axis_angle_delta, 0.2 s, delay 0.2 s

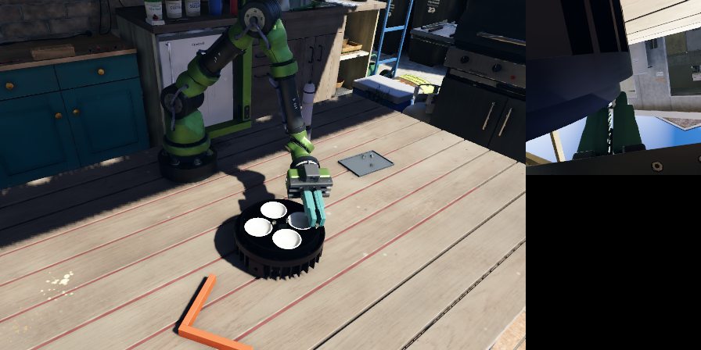R 463 64 97, 84 -49 -24, 50 86 -1, 8. Camera 861 -393 590, -66 51 -55, 59 80 4

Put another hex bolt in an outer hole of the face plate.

position: -0.2 0.1 -0.3; rotation: -0.49 -0.87 0.01 2.1; gripper: 0.0
